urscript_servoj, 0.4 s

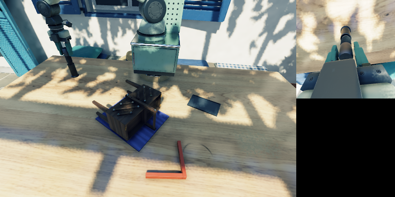R joints 68 44 -15 102 17 37 -92, 98 -515 157, 0 0 -100, 0 -100 0, 44. Camera 816 61 502, -74 -9 -66, -14 99 1
servoj([1.1825, 0.7638, -0.2539, 1.7770, 0.2894, 0.6377, -1.5989])
rq_move(136)

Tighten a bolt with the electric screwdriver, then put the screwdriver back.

servoj([1.2024, 0.8287, -0.2286, 1.7735, 0.3040, 0.5728, -1.6113])
